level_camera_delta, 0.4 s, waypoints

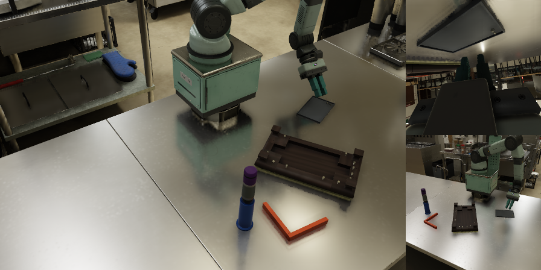R 451 817 1201, 32 68 -66, 90 -1 43, 16. Camera 882, 0 65 76, 100 0 0

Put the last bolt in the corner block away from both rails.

R516519522486447490500
